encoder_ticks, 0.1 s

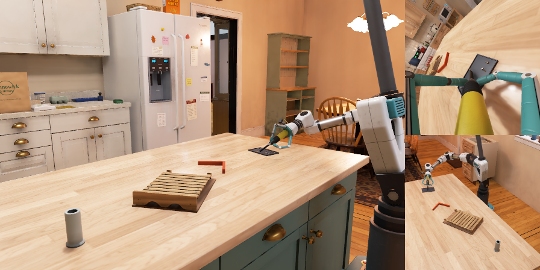R joints 84 70 -89 90 -28 43 -94, 686 -206 33, 35 81 -47, -9 -47 -88, 20, tips 0 -17 166, 15 7 166, -14 7 166. Torso joints 165. Base. Camera -233 1284 446, 68 -71 -20, -72 -69 -1
3005,2848,1032,3066,1724,2540,975,20,0,-17,166,15,7,166,-14,7,166,165,0,0,2048

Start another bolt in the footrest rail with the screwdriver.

3010,2843,1029,3066,1716,2538,985,5,0,5,151,-10,-12,144,4,-3,152,165,0,0,2048
